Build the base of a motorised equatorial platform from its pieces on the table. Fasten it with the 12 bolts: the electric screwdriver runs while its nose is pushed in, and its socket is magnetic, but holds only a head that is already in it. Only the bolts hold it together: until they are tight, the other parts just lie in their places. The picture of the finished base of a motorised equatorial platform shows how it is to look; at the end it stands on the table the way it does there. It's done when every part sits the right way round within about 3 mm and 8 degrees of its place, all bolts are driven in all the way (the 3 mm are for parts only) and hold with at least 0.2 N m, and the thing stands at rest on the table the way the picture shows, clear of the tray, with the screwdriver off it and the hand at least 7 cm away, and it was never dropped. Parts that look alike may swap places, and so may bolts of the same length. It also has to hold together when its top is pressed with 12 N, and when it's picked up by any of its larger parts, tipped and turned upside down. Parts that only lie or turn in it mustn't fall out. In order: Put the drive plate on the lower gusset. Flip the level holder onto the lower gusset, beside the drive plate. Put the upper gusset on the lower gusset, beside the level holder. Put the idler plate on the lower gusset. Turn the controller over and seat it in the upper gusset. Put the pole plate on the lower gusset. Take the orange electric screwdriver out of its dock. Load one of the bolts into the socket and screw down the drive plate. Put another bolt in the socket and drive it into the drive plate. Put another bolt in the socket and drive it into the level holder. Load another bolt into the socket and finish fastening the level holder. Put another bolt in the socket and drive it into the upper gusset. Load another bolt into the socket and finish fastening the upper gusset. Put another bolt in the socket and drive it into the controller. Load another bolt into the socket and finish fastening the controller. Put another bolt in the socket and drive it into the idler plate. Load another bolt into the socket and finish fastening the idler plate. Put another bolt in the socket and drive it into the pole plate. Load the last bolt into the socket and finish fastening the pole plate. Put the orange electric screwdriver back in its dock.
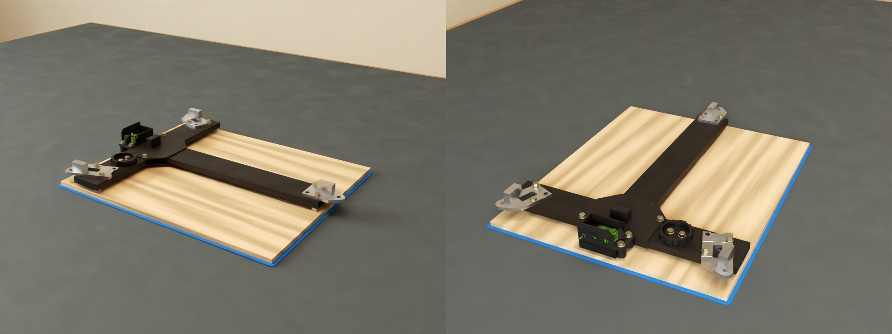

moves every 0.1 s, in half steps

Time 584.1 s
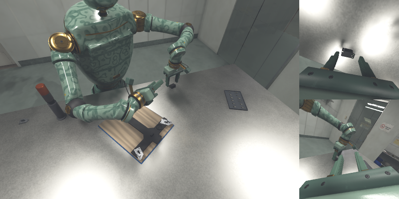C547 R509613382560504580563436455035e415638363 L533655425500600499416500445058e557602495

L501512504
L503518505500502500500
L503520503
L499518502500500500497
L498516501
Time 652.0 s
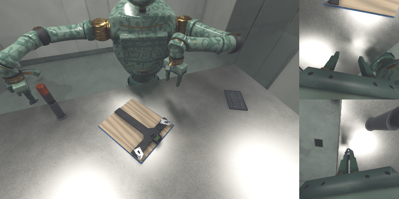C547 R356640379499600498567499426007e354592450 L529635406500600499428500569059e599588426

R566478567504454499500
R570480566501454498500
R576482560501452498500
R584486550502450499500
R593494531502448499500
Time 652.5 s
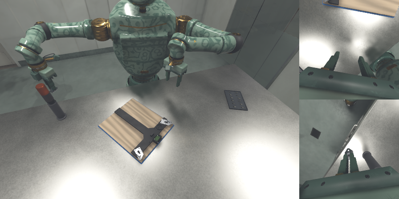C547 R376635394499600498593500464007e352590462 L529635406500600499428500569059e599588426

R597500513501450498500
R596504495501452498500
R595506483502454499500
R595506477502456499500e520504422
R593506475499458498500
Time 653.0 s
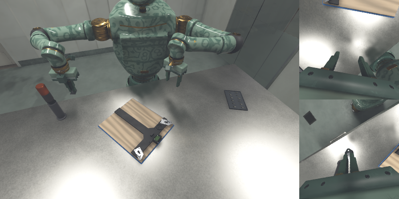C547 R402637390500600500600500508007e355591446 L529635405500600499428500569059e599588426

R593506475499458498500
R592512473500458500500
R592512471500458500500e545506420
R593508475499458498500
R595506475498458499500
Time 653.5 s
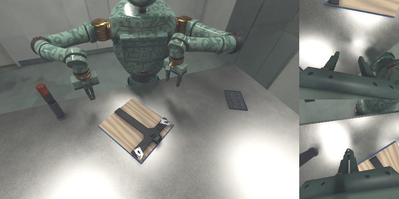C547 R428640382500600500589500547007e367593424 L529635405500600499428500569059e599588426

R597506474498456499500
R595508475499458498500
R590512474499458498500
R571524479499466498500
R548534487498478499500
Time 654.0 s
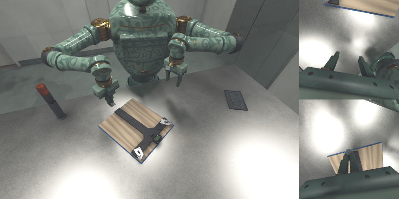C547 R451644375500600500566500575007e386598407 L529635405500600499428500569059e599588426

R526538495498488499500
R510536499
R502524501
hold
R499500502
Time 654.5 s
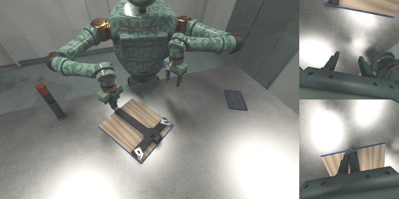C547 R454651375500600500563500578007e388603406 L529635405500600499428500569059e599588426

hold
hold
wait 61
R502502501
R509508502501500502500
R511512503
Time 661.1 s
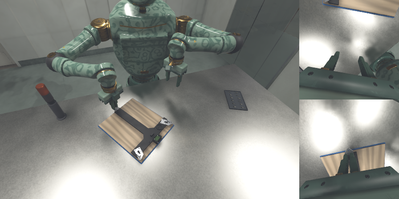C547 R455652375500600500563500578007e389604405 L529635406500600499428500569059e599588426

R509512504500502500500
R505510503
R502508501
R500504500
R500504500
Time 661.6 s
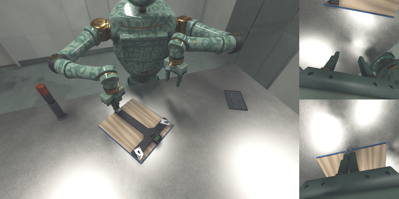C547 R456655376500600500564500577007e390605405 L529635405500600499428500569059e599588426

R498504501
hold
hold
hold
hold
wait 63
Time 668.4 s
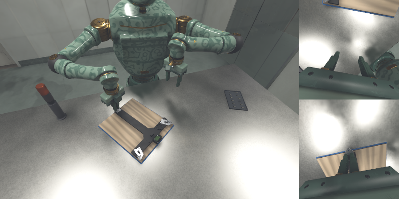C547 R456655375500600500564500577007e390606405 L529635406500600499428500569059e599588426

R500502500501500502515
R501500502501500502509
hold
R499496502
hold
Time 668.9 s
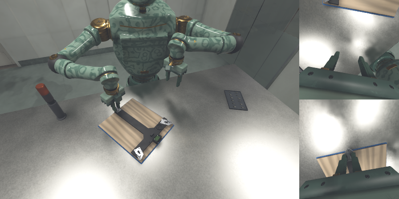C547 R456655376499600500564501577016e390605405 L529635406500600499428500569059e599588426

hold
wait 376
R500498500500500500504
R500490500
R498476501500504500503
R492460500500514500500
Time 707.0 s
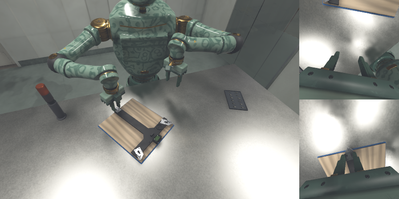C547 R456653375499600500565501576023e390604405 L529635405500600499428500569059e599588426

R485450500500526500511
R477450498500542500500
R470456498500554500511
R468458496500560500500
R468460496500564500510
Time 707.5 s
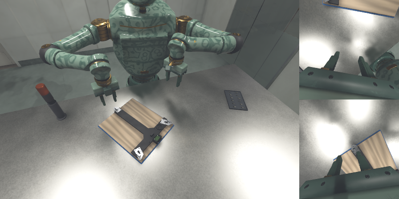C547 R449640375499600500590501543045e385593407 L529635405500600499428500569059e599588426

R466460497500564500500
R464458497500564500506
R464458497500564500500
R466460497500564500500
R466460497501562502500
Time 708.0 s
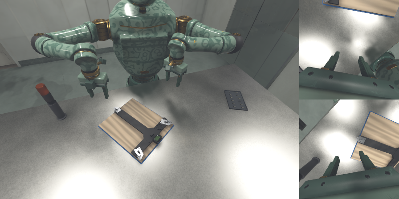C547 R439629374500600500598500482061e379583412 L529635405500600499428500569059e599588426

R466458497501564502500
R467460499500564500500
R464462497500564500504
R462462498500564500500
R462464498500562500500
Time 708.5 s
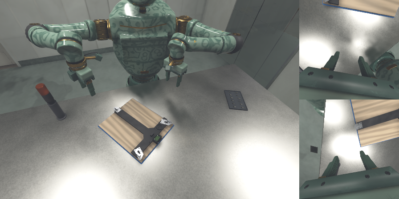C547 R430618374500600500570500428065e374575418 L529635405500600499428500569059e599588426

R462466496500564500500
R459470494501564502500
R460470496501564502500
R460470498500562500503
R460468496500564500500
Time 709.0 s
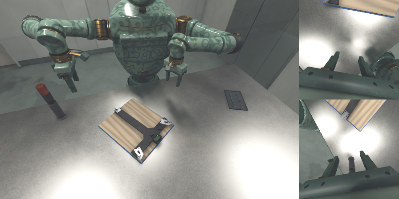C547 R419610373500600499515499401068e371569424 L529635405500600499428500569059e599588426

R459468494500564500494
R459468494500564500500e497474519
R458468497501564502500
R453470496501560502500
R449474495500554500500
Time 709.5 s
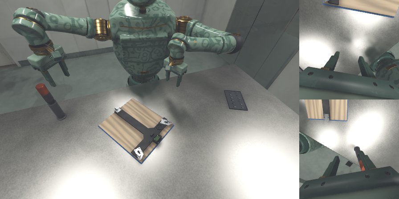C547 R408601371500600500455500411062e370563430 L529635406500600499428500569059e599588425

R446484498500540500500e489506513
R445496496501522502500
R445504494500510500500
R445508496
R451510496
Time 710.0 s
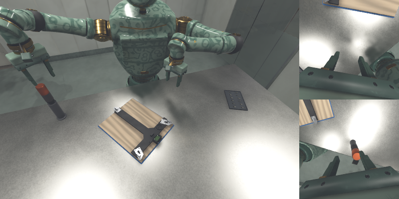C547 R393600369501600500437500422062e366566433 L529635406500600499428500569059e600588425

R464508495
R479504497
hold
R499498502
hold
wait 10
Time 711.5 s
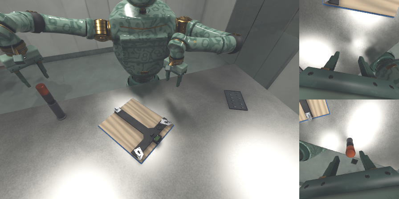C547 R387602369500600500437500422062e365568434 L529635405500600499428500569059e599588425

hold
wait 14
R500500500500500500496
R496510501
R492524502500500500496
R492536502
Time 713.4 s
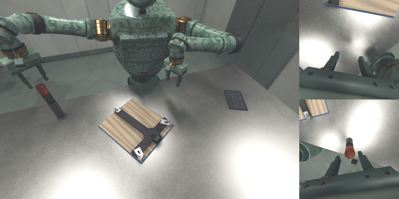C547 R386605369500600500437500422054e364570434 L529635406500600499428500569059e600588425

R494544500500500500497
R498552501
R501558502498500501497
R500556500
R500548500500500500500
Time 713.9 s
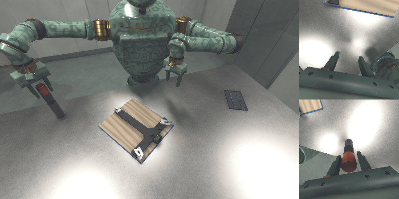C547 R386621368500600500438500422048e361577435 L529635406500600499428500569059e600588425

R501538502
R499526502
R499512502
R501502502500500500503
hold
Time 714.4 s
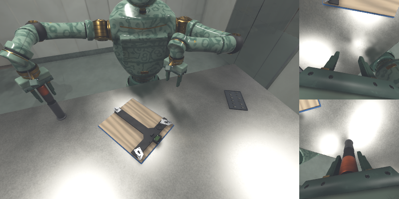C547 R385626369500600500438500422051e361579436 L529635405500600499428500569059e599588425

R500498500500500500460
R500498500500500500460
R501498502500500500460
R500500500498500501490
R500500500498500501490
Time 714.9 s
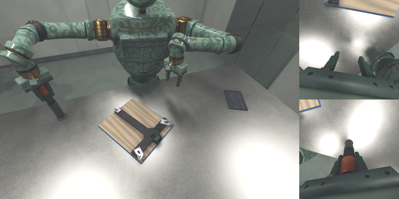C547 R385625369500600500438500422036e361579436 L529635406500600499428500569059e599588425

R500500500500500500490
hold
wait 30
R500498500
R500490500
R500474500
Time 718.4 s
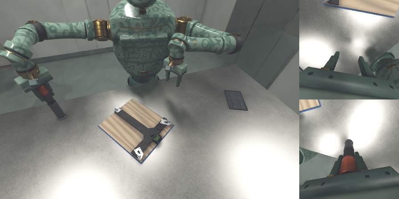C547 R385624368500600500438500422036e361579436 L529635405500600499428500569059e600588425

R501454502
R501442502
R501436502
R502436501
R502434501
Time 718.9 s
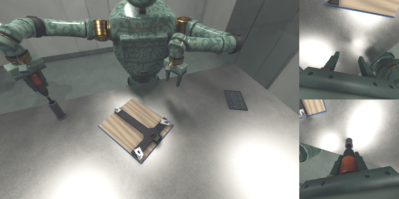C547 R386609369500600500438500422036e363574435 L529635405500600499428500569059e599588425

R501434502
R502436501
R506438500
R524468506500496500500
R546506510500492500500
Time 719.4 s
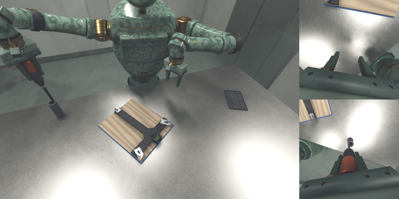C547 R390596369500600500439500421036e366566433 L529635406500600499428500569059e599588425

R555534512500492500500
R554544515500492500500e494512500
R543538515500492500500
R530524513499494498500
R516514506
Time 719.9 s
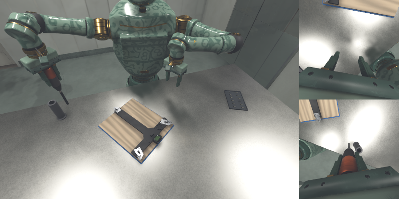C547 R401606372500600500444500417036e365569433 L529635406500600499428500569059e599588426

hold
hold
hold
hold
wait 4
B500501502
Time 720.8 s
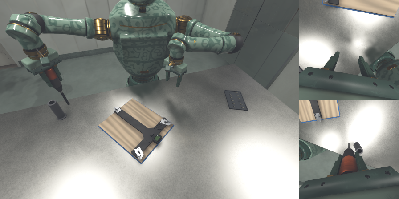C547 R401606372500600500444500417036e365569432 L529635405500600499428500569059e599588426

B499504514
B499509531
B498512545
B497514553
B498515552
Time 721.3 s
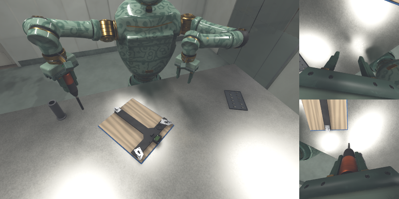C547 R425606364500600500456500410036e381569419 L547635413500600499419500559059e614588443

B499512542
B499507525
B499504514
B500505519
B501510534
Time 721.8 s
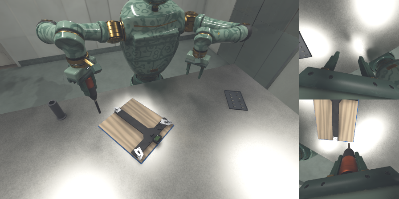C547 R444607359501600500465500406036e396569410 L561634422500600499413501550059e625588458

B501514548
B501515553
B501513549
R496498501 B500510536
B500505518
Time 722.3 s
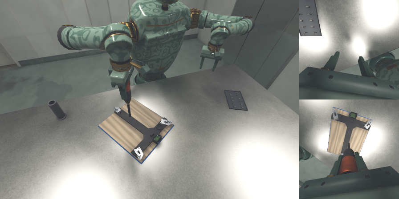C547 R480606356500600500482500402036e422569396 L584635437500600499406500534059e639588484

hold
hold
hold
hold
hold
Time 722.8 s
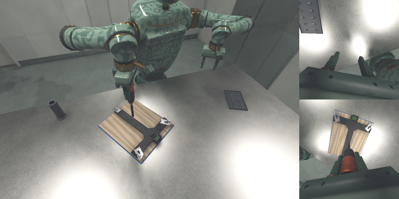C547 R481606356500600500483500401036e424569396 L584635438500600499406500533059e640588485

hold
hold
hold
hold
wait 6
R499494502 L501496502
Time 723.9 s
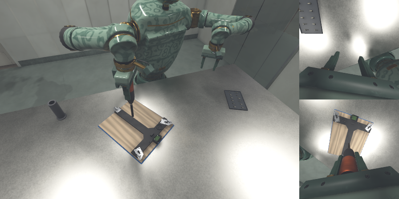C547 R481606356500600500483500401036e423569396 L584635438500600499406500533059e640588485

Re501508498
hold
R500498500e503518497 L500500500e506508490
R501496502 L498500501
R500500500
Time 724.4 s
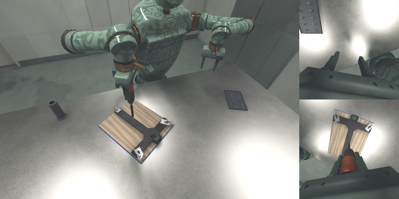C547 R481607355500600500483500401036e424572395 L584635438500600499406500533059e641589484

hold
R499496504
L501500502
hold
hold
hold
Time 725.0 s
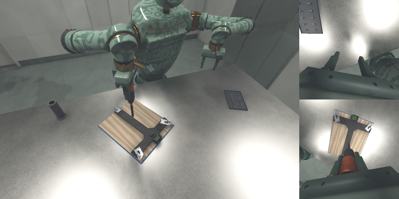C547 R481606356500600500483500401036e424572395 L584635438500600499406500533059e641589484

hold
hold
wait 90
Re501512496
Re502522491
Re503526489
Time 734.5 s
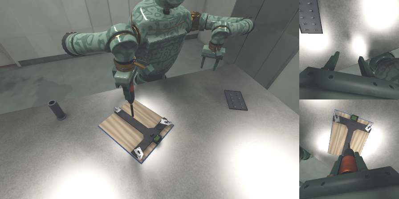C547 R481606355500600500483500401036e424575394 L584635438500600499406500533059e641589484

Re505526488
Re505524488
Re506522490
hold
Re503512495
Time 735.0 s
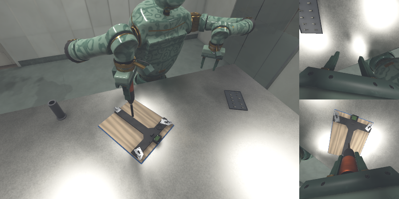C547 R481606355500600500483500401036e425581392 L584635438500600499406500534059e641590483

hold
hold
hold
hold
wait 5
L501500502500500500496
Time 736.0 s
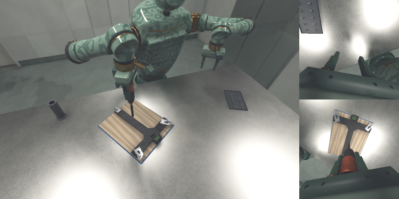C547 R481606356500600500483500401036e425581391 L584635438500600499406500533059e641590483

R508496506e501490502 L503500497500504500500
R518494512501504498500 L510500491500512500490
R538490527503508497500 L521502480500524500500
R558488540505510495500e521474494 L536508463500538500488
R573484549505510495500e526464497 L547512452498550501500
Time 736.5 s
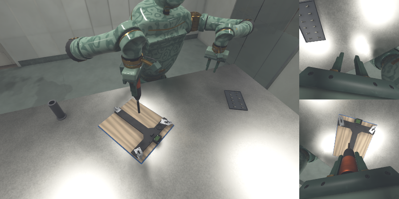C547 R489605361502600502478502402036e428577390 L589636433500600500414500550033e641593483

R575480555506512492500e529458499 L551514451498556501492
R577480554510512489500e528454503 L554518448499560498500
R572478553510512485500e525444510 L554518448498560499500
R547488535508508490500 L542518462498544499500
R520492513 L520508480498522499500
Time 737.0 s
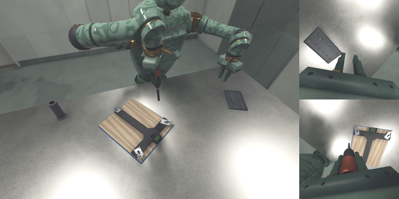C547 R508601374511599508469511406036e435566391 L603641420499600500450499586025e639605480

R503496503501500498500
hold
hold
hold
hold
hold
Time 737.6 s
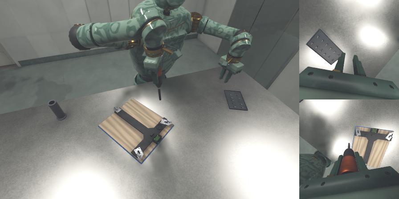C547 R509601374512599509469512406036e435566391 L604641420499600499452501588025e639606480

hold
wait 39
R505498505501502498500 L502500499500502500497
R518498512505502495500 L508504492500510500500
R535498524508502492500 L517510479500522500500
R555496537513504486500e521510486 L529518467500534500500
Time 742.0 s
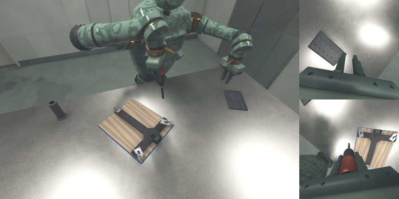C547 R513602376516598512469517407036e437566390 L606642417499600499460500591022e638608479

R570494545516504481500 L539524459499544498500
R578498550518504481500 L547528450499552498500e479532475
R581502555519504478500 L547532452499554498500
R582504559519506478500 L539538461498546499500e478530481
R582506557519506478500 L528538472498532499500
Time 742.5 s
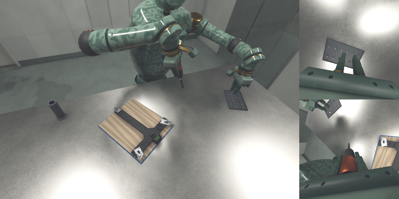C547 R534602390533590527469537412036e446569386 L618651405499600500504500600022e632616472

R578508552517504479500 L513534488498516499500
R565510543516504481500 L503528497
R548506531511504487500 L500512500
R527500517506502492500
hold
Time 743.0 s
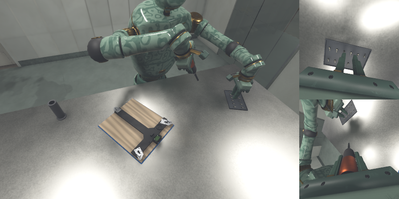C547 R550605400546581536473551419036e453574382 L620657404499600500511500599022e630621472

R501498504501500498500
hold
hold
hold
hold
R498496501
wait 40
L501500502500500500487
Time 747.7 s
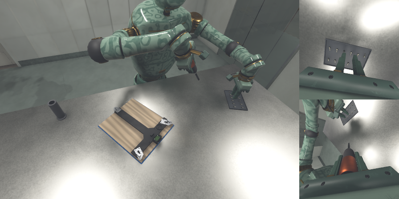C547 R550605400547581536473552419036e453574382 L620657404499600499511501599022e630621472

L501502504
L501504504500498500500
L501504504500496500500
L502504506500496500500
L503504505500496500500
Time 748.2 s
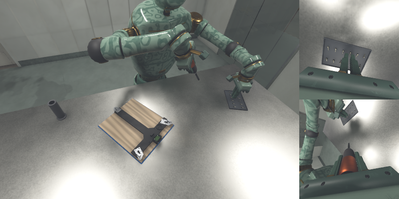C547 R550605400547581536473552419036e453574382 L620658404499600500508501600007e631621472

L503506505500496500500
L501508504
L501508502500498500500
L499510502
L499510502
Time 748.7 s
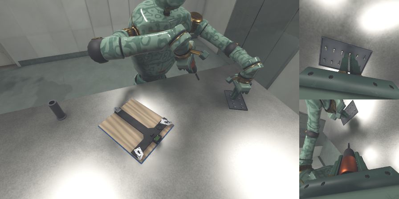C547 R550605400547581536473552419036e453574382 L621661405499600500506500600007e631623473

hold
hold
L501500502500500500493
hold
hold
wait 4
